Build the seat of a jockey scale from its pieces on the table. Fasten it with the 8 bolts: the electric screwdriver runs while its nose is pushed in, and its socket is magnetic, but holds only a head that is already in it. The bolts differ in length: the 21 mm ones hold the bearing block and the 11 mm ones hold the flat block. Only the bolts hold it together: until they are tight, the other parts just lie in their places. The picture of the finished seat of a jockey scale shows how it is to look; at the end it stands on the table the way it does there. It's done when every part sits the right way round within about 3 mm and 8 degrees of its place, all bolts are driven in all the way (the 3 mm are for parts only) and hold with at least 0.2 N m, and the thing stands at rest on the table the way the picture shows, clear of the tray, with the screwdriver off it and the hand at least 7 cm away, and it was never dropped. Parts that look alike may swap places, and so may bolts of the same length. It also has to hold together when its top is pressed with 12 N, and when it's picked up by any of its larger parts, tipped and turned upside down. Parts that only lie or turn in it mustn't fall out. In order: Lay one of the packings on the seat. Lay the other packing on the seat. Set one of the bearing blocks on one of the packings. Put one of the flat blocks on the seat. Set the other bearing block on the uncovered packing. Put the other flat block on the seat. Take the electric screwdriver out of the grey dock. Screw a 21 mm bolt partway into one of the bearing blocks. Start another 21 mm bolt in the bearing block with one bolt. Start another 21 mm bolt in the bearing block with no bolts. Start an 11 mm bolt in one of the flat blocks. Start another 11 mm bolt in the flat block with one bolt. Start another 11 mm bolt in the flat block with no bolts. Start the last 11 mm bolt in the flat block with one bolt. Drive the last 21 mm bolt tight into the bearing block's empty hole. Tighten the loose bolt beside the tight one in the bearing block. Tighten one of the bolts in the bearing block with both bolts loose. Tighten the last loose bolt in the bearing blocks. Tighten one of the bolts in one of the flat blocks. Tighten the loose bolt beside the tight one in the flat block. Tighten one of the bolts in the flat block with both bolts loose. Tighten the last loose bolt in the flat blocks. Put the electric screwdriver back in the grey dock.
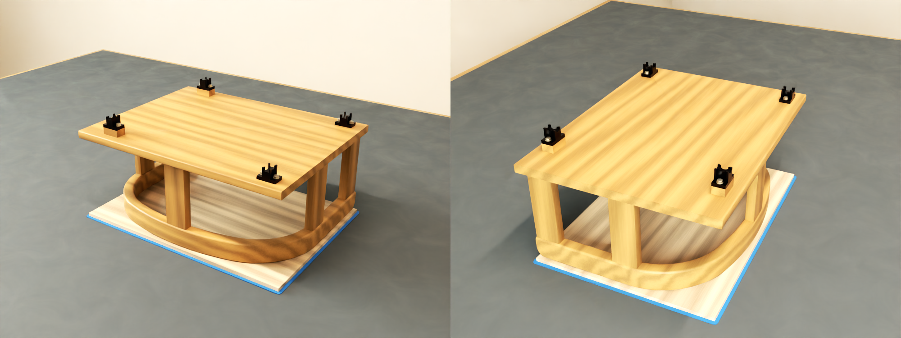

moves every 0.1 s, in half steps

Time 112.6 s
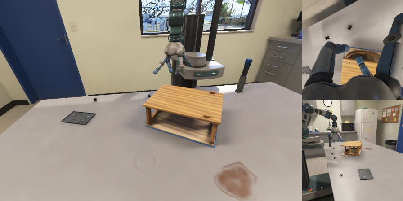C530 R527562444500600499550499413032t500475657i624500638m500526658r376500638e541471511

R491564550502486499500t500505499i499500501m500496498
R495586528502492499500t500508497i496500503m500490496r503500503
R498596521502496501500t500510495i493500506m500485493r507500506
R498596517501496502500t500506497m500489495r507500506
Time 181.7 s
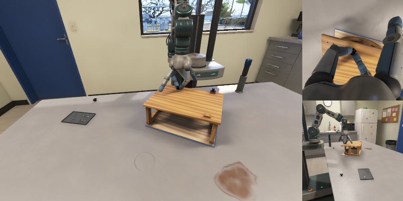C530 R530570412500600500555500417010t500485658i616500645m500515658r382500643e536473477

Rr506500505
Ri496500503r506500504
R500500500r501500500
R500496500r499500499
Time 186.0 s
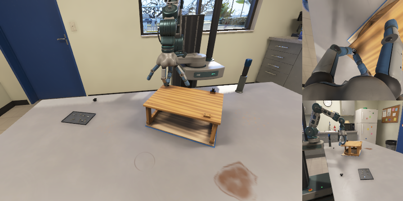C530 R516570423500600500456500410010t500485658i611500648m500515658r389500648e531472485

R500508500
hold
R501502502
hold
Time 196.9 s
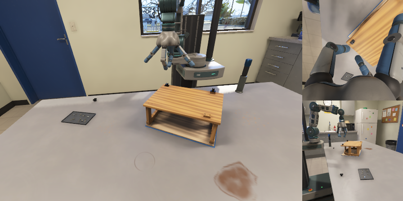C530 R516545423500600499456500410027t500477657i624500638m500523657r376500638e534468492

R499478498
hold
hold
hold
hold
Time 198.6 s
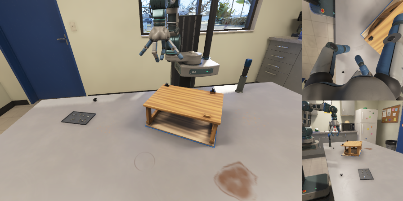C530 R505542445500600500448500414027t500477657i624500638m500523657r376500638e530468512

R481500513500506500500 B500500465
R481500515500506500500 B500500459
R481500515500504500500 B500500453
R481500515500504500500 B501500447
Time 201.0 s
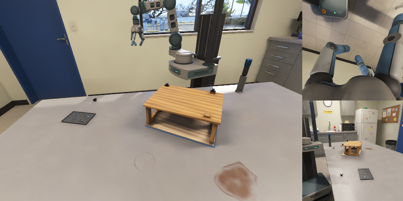C530 R465542593500600500406500533027t500477657i624500638m500523657r376500638e535468580

R493500481500496500500 B500500449
R493500481500496500500 B500500455
R491500482500494500500 B500500460
R491500482500494500500 B500500465
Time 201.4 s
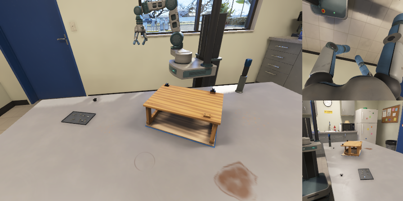C530 R471542604500600500409500542027t500477657i624500638m500523657r376500638e539468585

R490500480500494500500 B500500472
R488500478500494500500 B500500479
R486500479500494500500 B500500486
R488500478500496500500 B500500492
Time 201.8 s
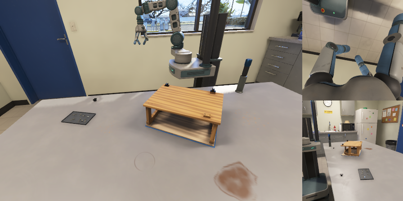C530 R472542606500600500410500544027t500477657i624500638m500523657r376500638e541468586

R488500478500494500500 B502500498
R488500480 B509500500
R489500484500496500500 B519500501
B529500501
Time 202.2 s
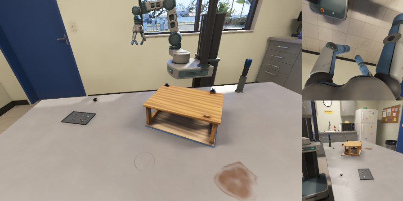C530 R464542601500600500409500541027t500477657i624500638m500523657r376500638e535468585

B539500501
B547500500
B553500500
B559500500
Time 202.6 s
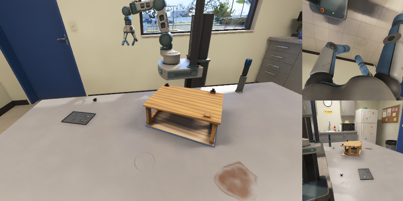C530 R442542598500600500409500541027t500477657i624500638m500523657r376500638e515468582

B563500500
B564500501
R499500498 B564500501
B563500500
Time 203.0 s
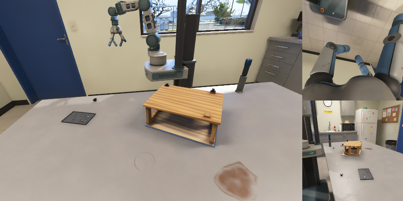C530 R413542594500600500409500541027t500477657i624500638m500523657r376500638e487468578

B560500500
B554500500
B547500500
B539500500
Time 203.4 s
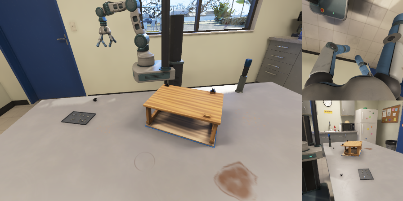C530 R390542591500600500409500541027t500477657i624500638m500523657r376500638e462468575

B530500500
B520500500
B509500500
B502500502
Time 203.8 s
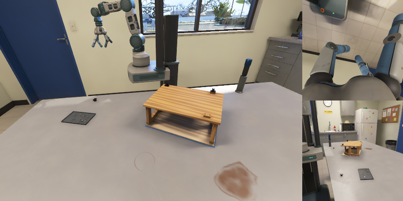C530 R383542590500600500409500541027t500477657i624500638m500523657r376500638e453468574

R501498496 B500500507
R492500488500496500500 B500500515
R488502480500494500500e494506502 B499500522
R490500478500494500500 B499500528
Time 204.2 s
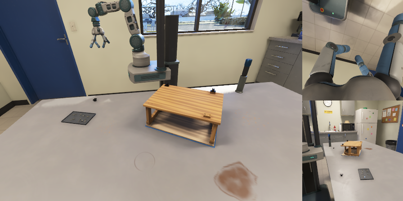C530 R379542582500600500406500534027t500477657i624500638m500523657r376500638e450469572

R492498477500494500500 B500500534
R489500476500494500500 B500500540
R492502477500494500500 B500500546
R496500478 B500500551
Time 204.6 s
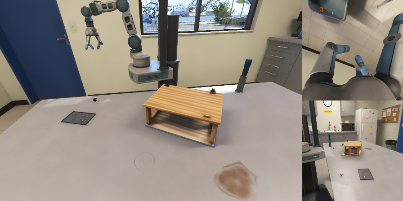C530 R372542562500600500401500517027t500477657i624500638m500523657r376500638e444469566

R494500479500496500500 B500500556
R495500481500494500500 B500500560
R497498482500494500500 B500500564
R499498482500496500500 B500500568
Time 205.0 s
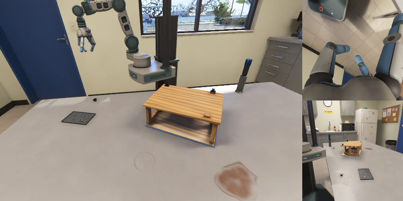C530 R368542534500600500400500494027t500477657i624500638m500523657r376500638e438469556

R500500484500496500500 B500500572
R500500485 B500500576
R501500487500498500500 B500500578
R503500487500496500500 B500500580
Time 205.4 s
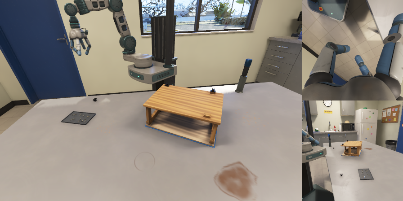C530 R372542503500600500405500468027t500477657i624500638m500523657r376500638e433469542

R502500491 B500500581
R502500493 B500500582
B500500582
R501500498 B500500582
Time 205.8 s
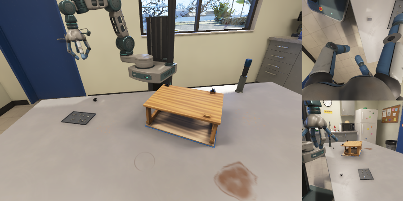C530 R384542472500600500417500444027t500477657i624500638m500523657r376500638e432469527

B500500581
B500500580
R499500502 B500500578
R497500505 B500500576
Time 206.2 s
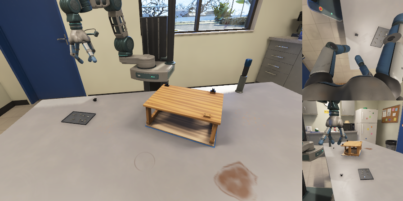C530 R401542449500600500433500426027t500477657i624500638m500523657r376500638e436469513

R494500508500502500500 B500500573
R492500508 B500500569
R490500509500504500500 B500500565
R488500509 B500500560
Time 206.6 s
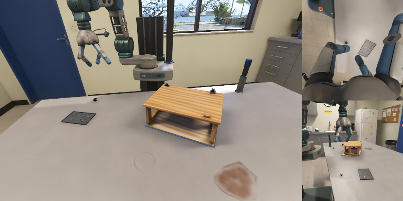C530 R419542433500600500448500414027t500477657i624500638m500523657r376500638e441469502

R488500509500504500500 B500500556
R486500510500504500500 B500500551
R484500511500504500500 B500500545
R482500511500506500500 B500500539
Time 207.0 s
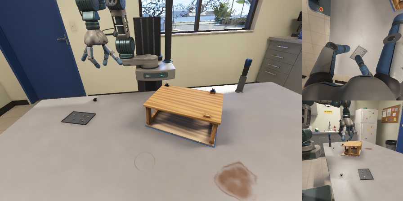C530 R431542426500600500459500409027t500477657i624500638m500523657r376500638e446469496

R480500512500506500500 B500500533
R480498510500504500500 B500500527
R480498510500506500500 B500500521
R478500510500506500500 B500500515
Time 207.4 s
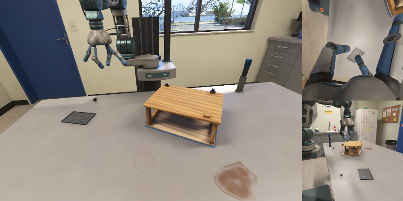C530 R436542423500600500463500407027t500477657i624500638m500523657r376500638e448469494

R478500512500506500500 B500500508
R478500512500506500500 B504500502
R480500510500506500500 B515500499
R486502504 B530500499
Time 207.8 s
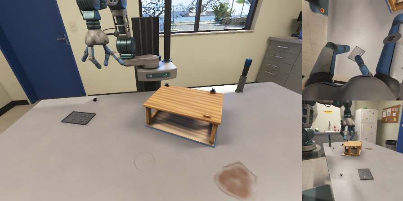C530 R433542421500600500459500409027t500477657i624500638m500523657r376500638e448469492

R493502498 B542500499
B546500500
B541500500
B529500500
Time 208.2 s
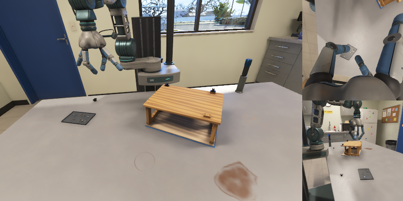C530 R435542402500600501459501409027t500477657i624500638m500523657r376500638e450469474

B513500500
hold
hold
hold
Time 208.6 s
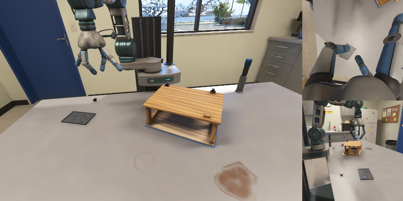C530 R435542401500600500459500409027t500477657i624500638m500523657r376500638e451469470

hold
hold
hold
hold
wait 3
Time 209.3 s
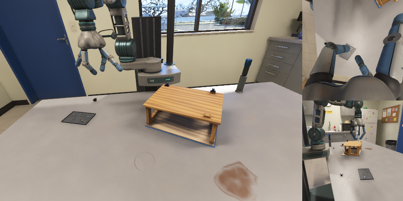C530 R435542401500600500460500409027t500477657i624500638m500523657r376500638e451469470

hold
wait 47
R499502502500502500500
R497506505500504500500
R488516516500514500500
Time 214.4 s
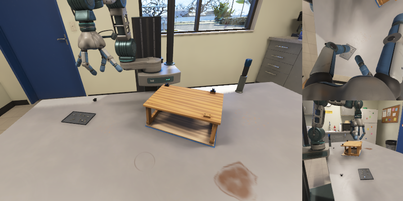C530 R434543402500600500457500410027t500477657i624500638m500523657r376500638e451469471

R475532530500528500500
R463548545500540500500
R455560556500548500500
R455566562500554500500
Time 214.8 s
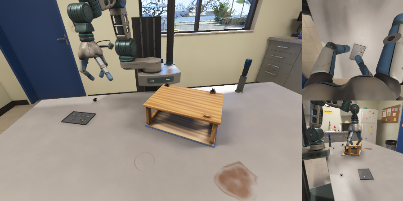C530 R426554412500600500431501428027t500477657i624500638m500523657r376500638e449468476

R455566562500554500500
R455566562500554500500
R453566563501554502500
R453566563499554502500
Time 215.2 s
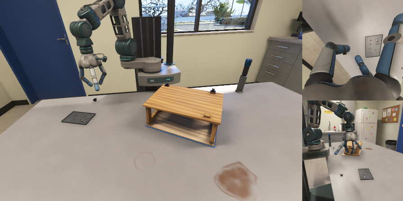C530 R416569426500600501408500462027t500477657i624500638m500523657r376500638e447469480

R453566565498554501500
R454566566500554500500
R455564564500554500500
R458564557501552502500e466516503
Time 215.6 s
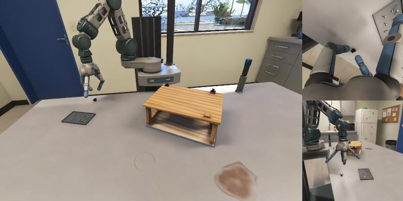C530 R406584440501600500400501503027t500477657i624500638m500523657r376500638e441470481

R460564552501546502500
R470558541499534502500
R484548523498520501500
R495532512500508500500
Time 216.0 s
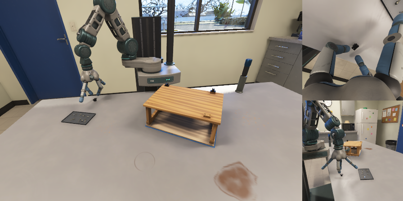C530 R401596447500600500403500525027t500477657i624500638m500523657r376500638e433474480

R497516505
R500506500
hold
hold
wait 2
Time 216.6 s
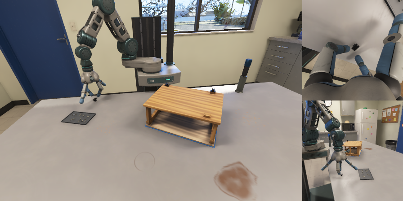C530 R401597447500600500403500525027t500477657i624500638m500523657r376500638e432475478

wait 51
R499502496
R498506492500498500500
R498514486500496500500
R498522484500496500500
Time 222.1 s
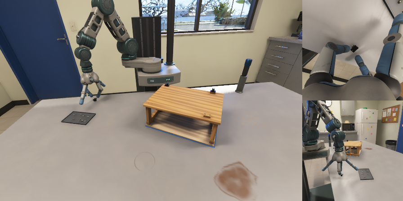C530 R400599446500600500403500523027t500477657i624500638m500523657r376500638e431476477

R499524488500496500500
R498522494
R500516500
R501508502
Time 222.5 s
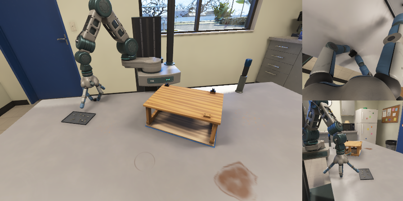C530 R400603444500600500402500521027t500477657i624500638m500523657r376500638e428478473

hold
R500500500
Rt500505500m500495500
hold
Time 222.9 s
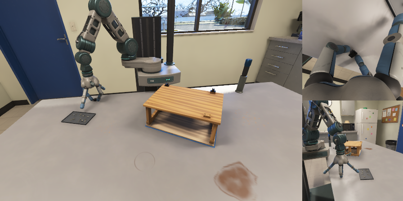C530 R400604444500600500402500522024t500479657i624500638m500521658r376500638e428479473

Rt500505500m500495500
Rt500505500m500495500
Rt500505500m500495500
Rt500505500m500495500
